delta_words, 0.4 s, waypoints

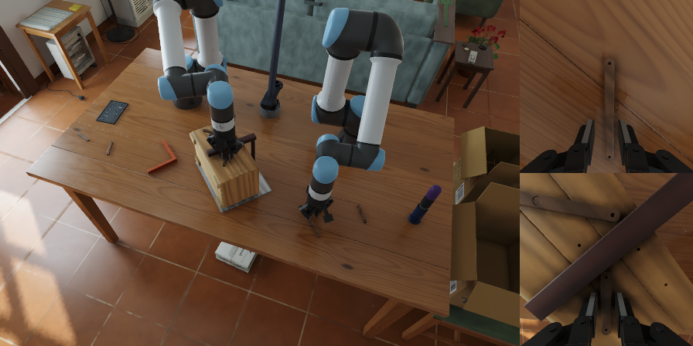R -117 955 809, 0 100 0, 97 0 -23, 20. L 206 1118 652, -1 100 0, -93 -1 -36, 26. Camera 1169, 0 80 60, 100 0 0

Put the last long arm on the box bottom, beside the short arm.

R right 0 L left 3 down 31 near 5 tipaway 1 tipright 1
